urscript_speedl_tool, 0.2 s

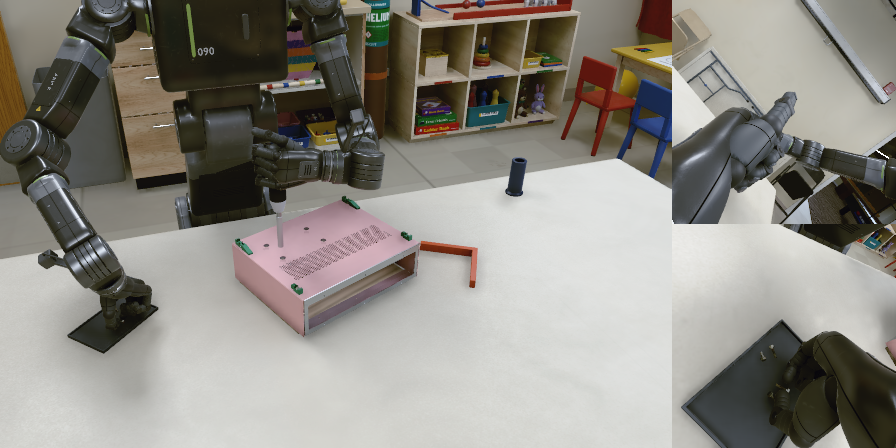R -424 792 917, -11 99 -13, 21 15 97, 2, tips 17 34 107, 18 59 108, 7 44 74, -10 40 66, -21 39 59. L -159 464 1042, -87 -9 48, 46 13 88, 0, tips 66 -95 80, 21 -42 77, 5 -34 70, -11 -32 68, -29 -46 76. Base. Camera 792, 0 52 85, 100 0 0

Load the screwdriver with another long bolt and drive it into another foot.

speedl(in_tool([0.000, 0.000, -0.002, 0.00, 0.00, 0.00]), a=5) # right
rq_move(255) # right
set_thumb([0.000, 0.028, 0.002]) # right
set_index([0.003, -0.025, -0.003]) # right
set_middle([0.000, 0.000, 0.000]) # right
set_ring([0.000, 0.000, 0.000]) # right
set_little([0.000, 0.000, 0.000]) # right
speedl(in_tool([0.001, 0.002, 0.000, 0.00, 0.00, 0.00]), a=5) # left
rq_move(255) # left
set_thumb([0.000, 0.000, 0.000]) # left
set_index([0.000, 0.000, 0.000]) # left
set_middle([0.000, 0.000, 0.000]) # left
set_ring([0.000, 0.000, 0.000]) # left
set_little([0.000, 0.000, 0.000]) # left
set_base([0.000, 0.000, 0.00])
